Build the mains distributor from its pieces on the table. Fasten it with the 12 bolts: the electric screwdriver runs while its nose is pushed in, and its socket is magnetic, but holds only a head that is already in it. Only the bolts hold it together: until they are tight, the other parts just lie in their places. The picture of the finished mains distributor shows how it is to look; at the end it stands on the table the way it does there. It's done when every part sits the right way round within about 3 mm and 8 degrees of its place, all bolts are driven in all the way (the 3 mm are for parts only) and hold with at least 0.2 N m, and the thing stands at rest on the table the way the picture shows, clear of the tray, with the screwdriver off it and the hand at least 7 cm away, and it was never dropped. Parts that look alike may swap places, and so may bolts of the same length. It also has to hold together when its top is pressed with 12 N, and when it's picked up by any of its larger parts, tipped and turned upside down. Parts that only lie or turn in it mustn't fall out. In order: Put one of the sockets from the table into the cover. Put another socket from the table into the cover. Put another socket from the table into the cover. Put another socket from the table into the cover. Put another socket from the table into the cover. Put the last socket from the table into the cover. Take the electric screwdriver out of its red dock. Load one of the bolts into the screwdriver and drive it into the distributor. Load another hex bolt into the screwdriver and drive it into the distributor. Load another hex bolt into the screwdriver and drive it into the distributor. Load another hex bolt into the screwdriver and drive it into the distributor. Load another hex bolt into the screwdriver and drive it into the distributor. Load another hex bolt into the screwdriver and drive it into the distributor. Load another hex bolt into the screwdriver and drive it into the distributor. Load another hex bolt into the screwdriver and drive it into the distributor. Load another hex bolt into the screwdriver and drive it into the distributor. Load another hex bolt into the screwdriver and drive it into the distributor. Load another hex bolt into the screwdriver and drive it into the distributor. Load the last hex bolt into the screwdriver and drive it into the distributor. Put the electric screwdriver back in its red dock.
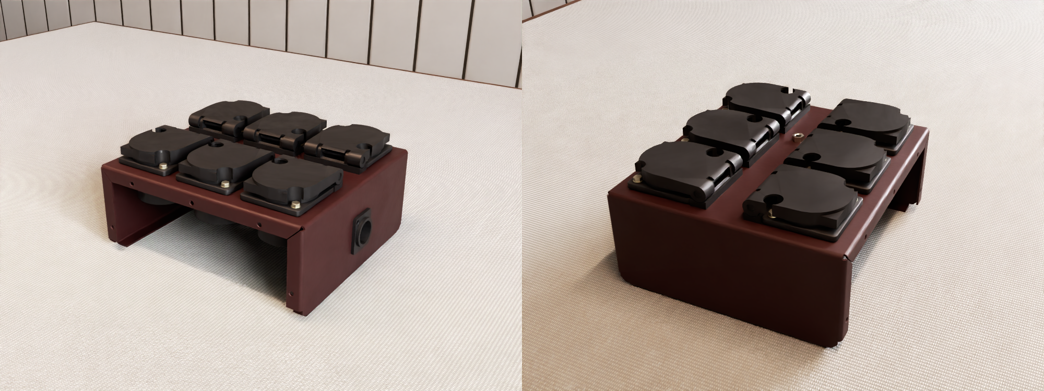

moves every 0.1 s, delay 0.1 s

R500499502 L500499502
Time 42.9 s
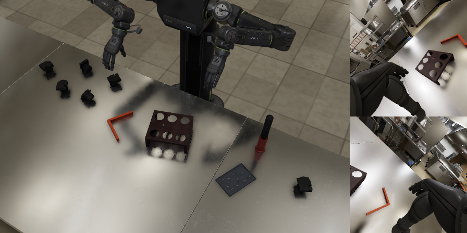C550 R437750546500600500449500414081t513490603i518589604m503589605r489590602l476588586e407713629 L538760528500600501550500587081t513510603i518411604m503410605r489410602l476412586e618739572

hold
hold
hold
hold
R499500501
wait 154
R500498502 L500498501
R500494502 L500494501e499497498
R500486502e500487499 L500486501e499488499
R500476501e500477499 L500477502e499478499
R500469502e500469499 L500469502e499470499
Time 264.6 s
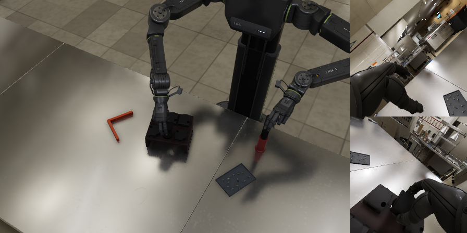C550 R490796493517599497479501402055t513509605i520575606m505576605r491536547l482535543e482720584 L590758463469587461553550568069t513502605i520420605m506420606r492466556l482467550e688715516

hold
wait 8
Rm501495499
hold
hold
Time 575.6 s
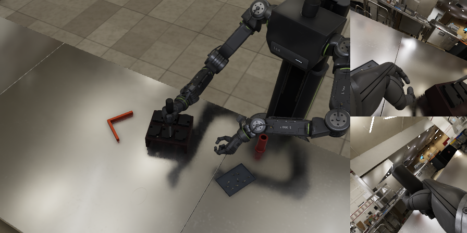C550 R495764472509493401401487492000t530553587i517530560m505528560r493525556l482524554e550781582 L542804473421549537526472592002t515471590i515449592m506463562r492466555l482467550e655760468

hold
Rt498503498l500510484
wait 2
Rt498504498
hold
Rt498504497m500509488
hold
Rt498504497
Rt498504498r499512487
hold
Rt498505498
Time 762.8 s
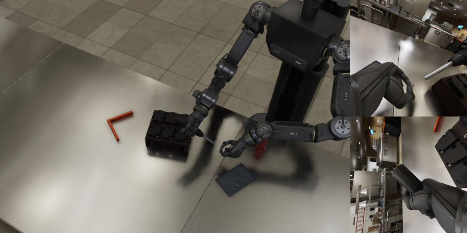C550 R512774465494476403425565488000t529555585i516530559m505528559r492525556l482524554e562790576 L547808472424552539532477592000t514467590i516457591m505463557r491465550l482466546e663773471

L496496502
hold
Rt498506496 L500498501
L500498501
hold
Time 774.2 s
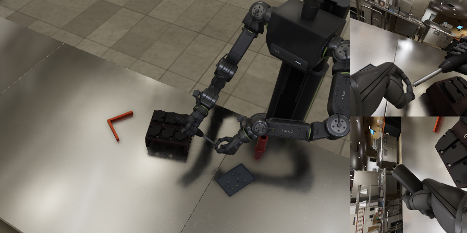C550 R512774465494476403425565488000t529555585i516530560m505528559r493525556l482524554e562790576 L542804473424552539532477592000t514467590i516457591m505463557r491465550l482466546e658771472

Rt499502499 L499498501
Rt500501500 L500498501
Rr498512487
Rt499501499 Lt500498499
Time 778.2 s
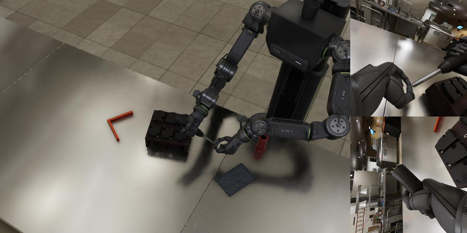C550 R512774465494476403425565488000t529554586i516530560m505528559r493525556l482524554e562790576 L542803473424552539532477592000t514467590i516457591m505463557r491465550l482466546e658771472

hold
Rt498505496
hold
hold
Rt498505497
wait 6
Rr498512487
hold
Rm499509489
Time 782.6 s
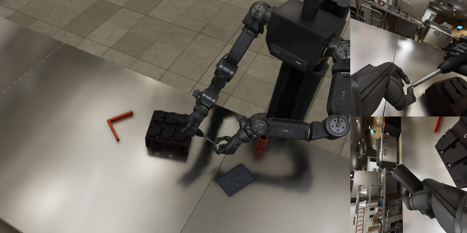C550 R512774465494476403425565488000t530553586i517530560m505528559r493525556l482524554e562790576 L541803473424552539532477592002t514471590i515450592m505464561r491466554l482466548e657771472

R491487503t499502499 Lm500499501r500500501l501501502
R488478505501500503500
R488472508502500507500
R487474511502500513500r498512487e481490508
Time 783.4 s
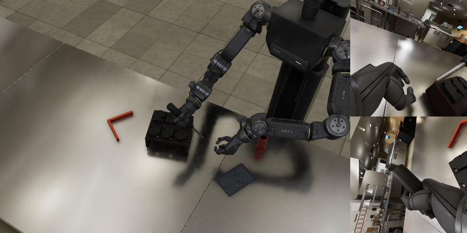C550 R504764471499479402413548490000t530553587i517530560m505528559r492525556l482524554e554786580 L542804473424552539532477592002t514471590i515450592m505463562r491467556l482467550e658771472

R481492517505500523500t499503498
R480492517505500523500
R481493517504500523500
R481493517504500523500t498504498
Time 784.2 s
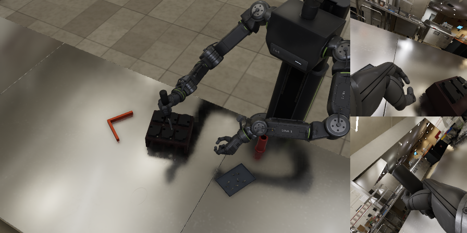C550 R491760481508491401400498493000t529554586i517530560m505528559r492525556l482524554e545782590 L542804473424552539532477592002t514471590i515450592m505463562r491467556l482467550e658770471

R494509508502500509500t499501500
R498510504
R500507502
R501503501
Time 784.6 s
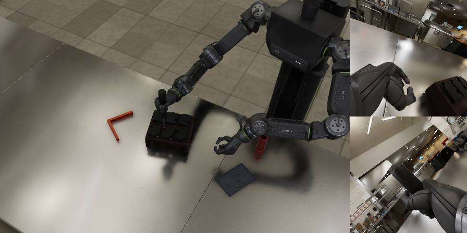C550 R488763484509493401401488492000t530553587i517530560m505528559r492525556l482524554e545782592 L542804473424552539532477592002t514471590i515450592m505463562r491467556l482467550e658770471

R501501501
Rt499502499
hold
hold
hold
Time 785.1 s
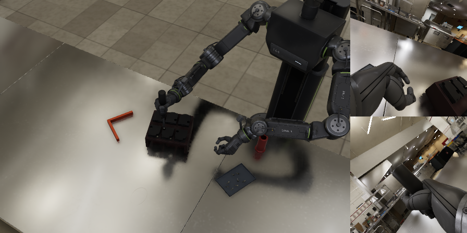C550 R488764484508493401401488492000t530553587i517530560m505528559r492525556l482524554e545783592 L542804473424552539532477592002t514471590i515450592m505463562r491467556l482467550e658770471

hold
hold
Rr499512487
hold
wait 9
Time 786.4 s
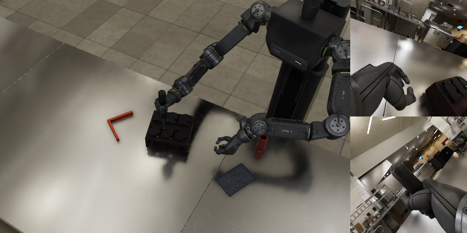C550 R488764484508493401401488492000t530553587i517530560m505528559r493525556l482524554e545783592 L542804473424552539532477592002t514471590i515450592m505463562r491467556l482467550e658770471

Ri501508487
hold
hold
hold
Rt499503498
hold
hold
Rt498503498
Rt498504498
hold
hold
hold
Rt498504497
hold
Rt498505497
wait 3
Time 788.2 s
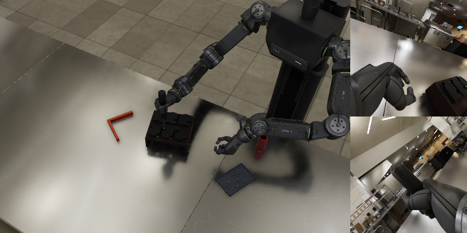C550 R488764484508493401401488492000t529554586i516530560m505529559r493525556l482524554e545783592 L542804473424552539532477592002t514471590i515450592m505463562r491467556l482467550e658770471

hold
hold
hold
hold
hold
Rt498505497
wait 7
Rm500509488
Rt498506497
hold
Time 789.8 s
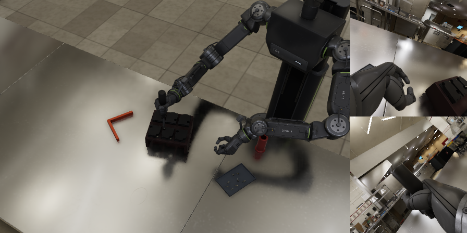C550 R488764484508493401401488492000t529555586i516530560m505528559r493525556l482524554e545783592 L542804473424552539532477592002t514471590i515450592m505463562r491467556l482467550e658770471

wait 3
Ri502507487
Rt498506496r498512486
hold
Rt499502498
Rt499501499m500509489
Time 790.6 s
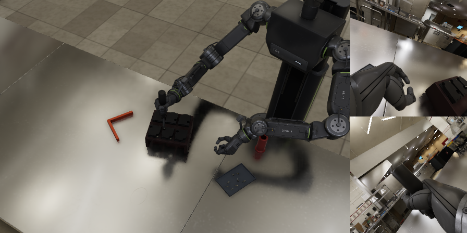C550 R488764484508493401401488492000t529554586i517530560m505528559r492525556l482524554e545783592 L542804473424552539532477592002t514471590i515450592m505463562r491467556l482467550e658770471

hold
R501500501t499501499
R501503501
R502506501
R502508501r499512487
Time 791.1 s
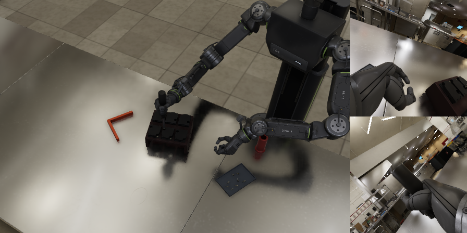C550 R488765484508493401401488492000t530553586i517530559m505528559r492525556l482524554e545783592 L542804473424552539532477592002t514471590i515450592m505463562r491467556l482467550e658770471

R502508501
R501505501i501508487
R501503500
R501501501
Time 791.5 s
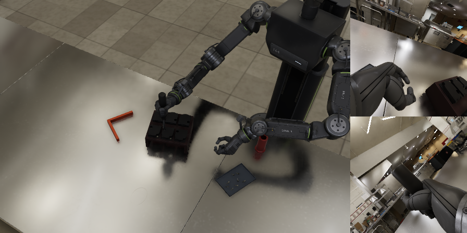C550 R488768484508493401401488492000t530553586i517530559m505528559r493525556l482524554e547784592 L542804473424552539532477592002t514471590i515450592m505463562r491467556l482467550e658770471

R501501501m499509489
R501501501
hold
Rl500511484
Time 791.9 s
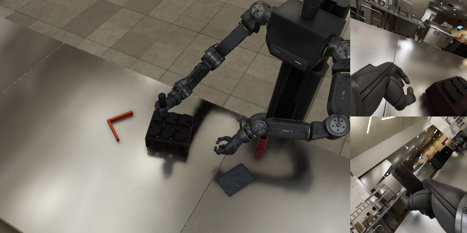C550 R488768484508493401401488492000t530553586i517530559m504528559r493525556l482524554e547785591 L542804473424552539532477592002t514471590i515450592m505463562r491467556l482467550e658770471

R502500501
Ri501508487m500509489
hold
hold
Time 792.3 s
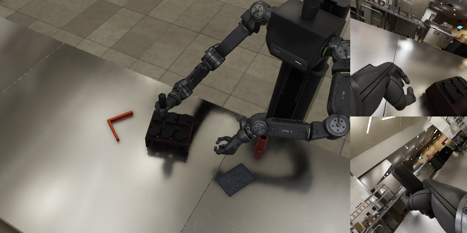C550 R488769484508493401401488492000t530553586i517530559m504528559r493525556l483524554e547785591 L542804473424552539532477592002t514471590i515450592m505463562r491467556l482467550e658770471

Rt499502499l499510484
Rt499503499
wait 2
Rt498503499
Rt498504498
R501500501
Rl499510485
R501501501t498504497
R502502500t498505497
R502502500i501508488
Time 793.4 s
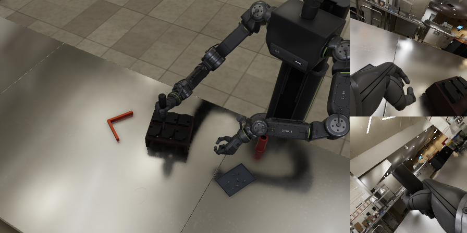C550 R488769484508493401401488492000t529554586i516530559m504528559r493525556l482524554e548785591 L542804473424552539532477592002t514471590i515450592m505463562r491467556l482467550e658770471

R501502500
R501503500m500509489
R501504500t498505497
hold
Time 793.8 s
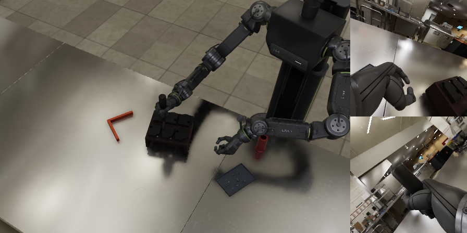C550 R488770484509493401401487492000t529554586i516530560m505528559r493525556l482524554e548785591 L542804473424552539532477592002t514471590i515450592m505463562r491467556l482467550e658770471

R500503500
hold
R500503501r498512487
hold
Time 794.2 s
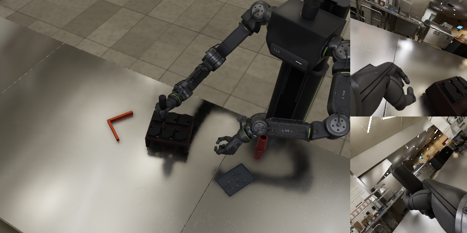C550 R488771484509494401401487492000t529554586i516530560m505528559r493525556l482524554e548785591 L542804473424552539532477592002t514471590i515450592m505463562r491467556l482467550e658770471

hold
hold
hold
R500503501t498505496i501507487
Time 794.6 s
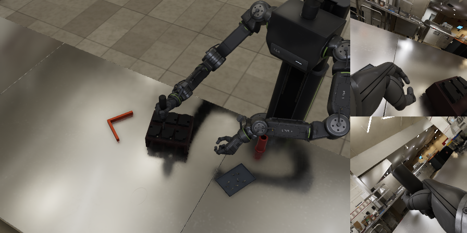C550 R488771484509494401401487492000t529554586i516530560m505528559r492525556l482524554e548785591 L542804473424552539532477592002t514471590i515450592m505463562r491467556l482467550e658770471

hold
hold
Rt498505497r499512487
R501503501
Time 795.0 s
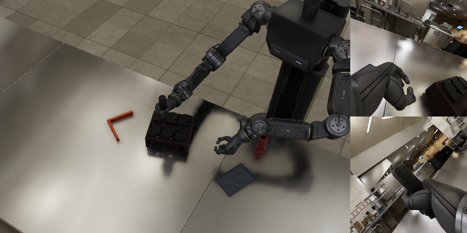C550 R488771483509494401401487492000t529555585i516530560m505528559r492525556l482524554e548785591 L542804473424552539532477592002t514471590i515450592m505463562r491467556l482467550e658770471

hold
hold
hold
hold
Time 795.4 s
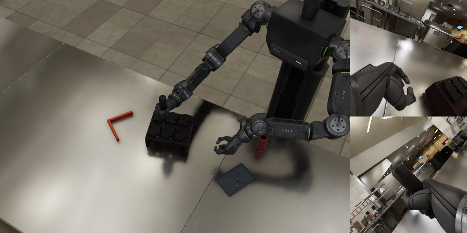C550 R488771483509495401401487492000t529555585i516530560m505528559r493525556l482524554e548785591 L542804473424552539532477592002t514471590i515450592m505463562r491467556l482467550e658770471

R500503502t498505498
hold
hold
Ri502507487
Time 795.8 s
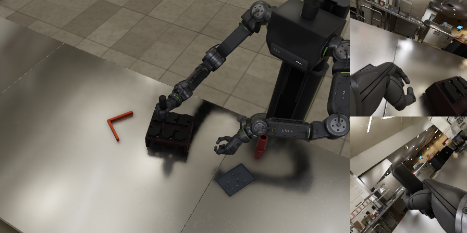C550 R488771484509494401401487492000t529555586i516530560m505528559r493525556l482524554e548785591 L542804473424552539532477592002t514471590i515450592m505463562r491467556l482467550e658770471

hold
Rt498506496
Rt499502498
Rt499501499
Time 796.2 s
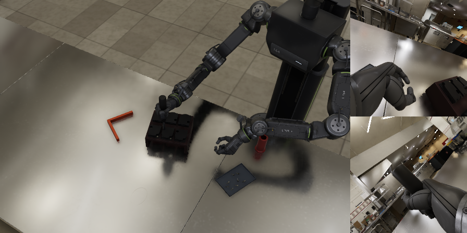C550 R488771484509494401401487492000t529554586i517530560m505528559r493525556l482524554e548785591 L542804473424552539532477592002t514471590i515450592m505463562r491467556l482467550e658770471

hold
R500503501t499501499
hold
R500503501
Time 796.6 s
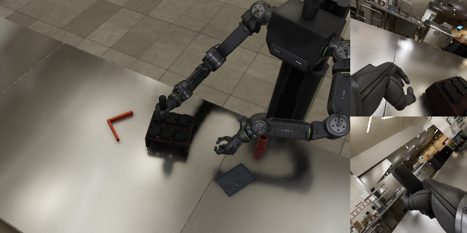C550 R488772484509494401401487492000t530553586i517530559m505528559r493525556l482524554e548785591 L542804473424552539532477592002t514471590i515450592m505463562r491467556l482467550e658770471

Ri501508487
Rr498512487
hold
R500503501
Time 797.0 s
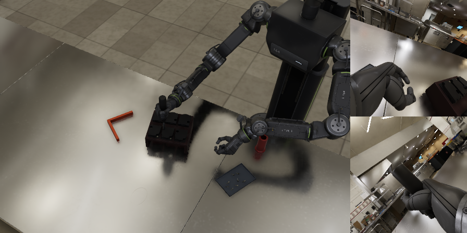C550 R488772484509494401401487492000t530553586i517530559m505528559r493525556l482524554e548785590 L542804473424552539532477592002t514471590i515450592m505463562r491467556l482467550e658770471

hold
hold
hold
Ri500508487
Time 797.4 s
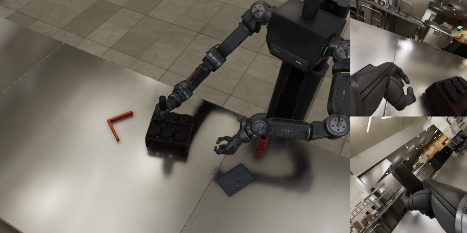C550 R488772483509494401401488492000t530553586i517530559m505528559r492525556l482524554e548785590 L542804473424552539532477592002t514471590i515450592m505463562r491467556l482467550e658770471

hold
Rt499502499
Rt499503499l499510484
hold
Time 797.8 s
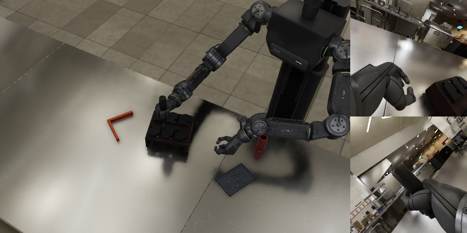C550 R488772483509495401401488492000t530553586i516530559m505528559r492525556l482524554e548785590 L542804473424552539532477592002t514471590i515450592m505463562r491467556l482467550e658770471

Ri501508488r499512487
Rt499503498
Rt498504498
hold
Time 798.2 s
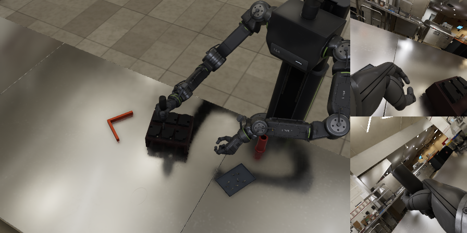C550 R488772483508495401401488492000t530553586i516530559m505528559r493525556l482524554e548785590 L542804473424552539532477592002t514471590i515450592m505463562r491467556l482467550e658770471

Rt498504498
Rm499509490
hold
Rt498505497
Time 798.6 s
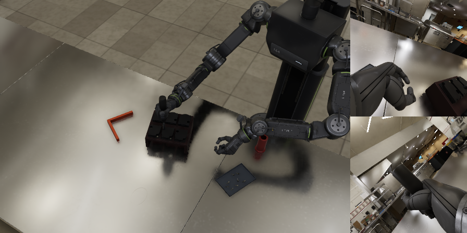C550 R488772483508495401401487492000t529554586i516530559m505528559r493525556l482524554e548785590 L542804473424552539532477592002t514471590i515450592m505463562r491467556l482467550e658770471

hold
hold
hold
Rm500509489
